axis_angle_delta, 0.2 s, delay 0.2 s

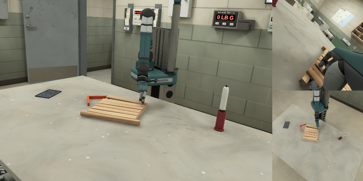R 292 445 21, 12 22 -97, 48 84 25, 28, tips 16 17 106, 17 76 108, 7 44 74. Base. Camera 905 1599 501, -42 -86 -29, -90 42 6

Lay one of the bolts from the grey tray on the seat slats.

position: 2.7 -3.4 0.0; rotation: -0.03 -0.02 -1.00 4.7; gripper: 2.7; thumb: 0.0 0.0 0.0; middle: 0.0 0.0 0.0
base: 0.0 0.0 0.0
